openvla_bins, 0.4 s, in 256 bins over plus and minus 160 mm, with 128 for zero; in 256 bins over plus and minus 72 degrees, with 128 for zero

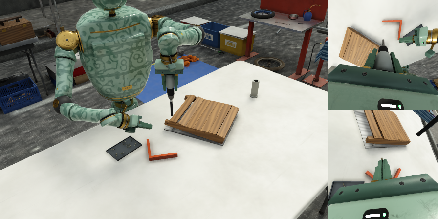R -71 79 1261, 79 22 57, 60 -20 -77, 2. L 26 -92 1136, 6 82 57, -99 -2 13, 36. Base. Camera 893, -6 -82 -57

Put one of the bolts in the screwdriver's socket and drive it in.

161 107 124 183 147 130 0 128 128 128 128 128 128 61 128 128 128
